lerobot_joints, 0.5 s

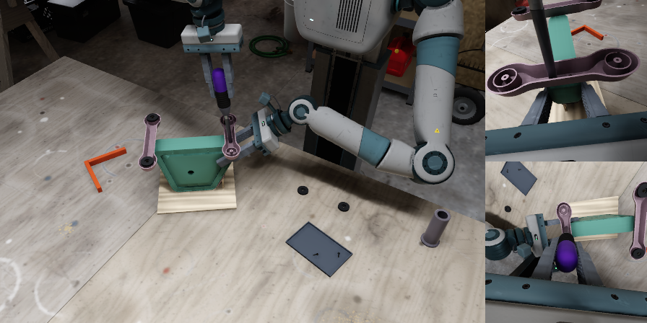R joints 94 34 -78 111 -78 96 -123, 537 -107 342, -4 12 -99, 35 -93 -13, 33. L joints 43 24 -72 121 -160 58 35, 542 -113 130, 49 -66 -56, -80 -59 0, 47. Torso joints 740. Base. Camera 1266 409 976, -61 -38 -70, -53 85 0
{"right_j1.pos": 93.5, "right_j2.pos": 34.1, "right_j3.pos": -77.7, "right_j4.pos": 110.6, "right_j5.pos": -78.3, "right_j6.pos": 95.9, "right_j7.pos": -122.6, "right_grip.pos": 25, "left_j1.pos": 42.5, "left_j2.pos": 23.7, "left_j3.pos": -72.1, "left_j4.pos": 120.5, "left_j5.pos": -159.9, "left_j6.pos": 58.2, "left_j7.pos": 34.8, "left_grip.pos": 37, "t1.pos": 740.3, "forward.pos": 0.0, "left.pos": 0.0, "turn_left.pos": 0.0}

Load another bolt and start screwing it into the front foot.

{"right_j1.pos": 94.5, "right_j2.pos": 32.4, "right_j3.pos": -78.7, "right_j4.pos": 112.2, "right_j5.pos": -79.6, "right_j6.pos": 96.8, "right_j7.pos": -119.7, "right_grip.pos": 0, "left_j1.pos": 42.8, "left_j2.pos": 23.5, "left_j3.pos": -72.4, "left_j4.pos": 120.3, "left_j5.pos": -159.3, "left_j6.pos": 58.6, "left_j7.pos": 34.6, "left_grip.pos": 29, "t1.pos": 740.3, "forward.pos": 0.0, "left.pos": 0.0, "turn_left.pos": 0.0}
